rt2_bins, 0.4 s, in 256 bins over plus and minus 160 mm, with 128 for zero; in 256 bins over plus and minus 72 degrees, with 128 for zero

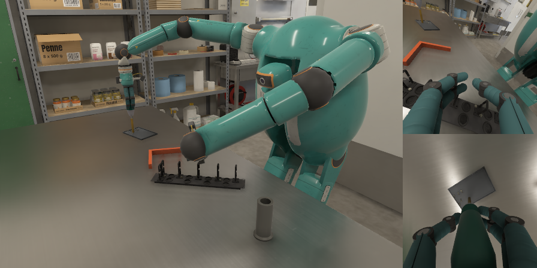R 489 -566 907, 0 2 -100, 19 98 2, 26, tips 0 -22 145, 12 22 146, -12 20 146. L 435 -11 863, -52 -71 -47, -85 47 23, 8, tips 0 13 146, 12 -11 147, -12 -12 146. Base. Camera 883 732 1259, -48 -80 -36, -85 52 -2

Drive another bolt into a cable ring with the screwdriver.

0 121 153 128 128 128 131 232 128 128 128 128 128 128 128 128 128 128 128 128 128 128 128 239 128 128 128 128 128 128 128 128 128 128 128 128
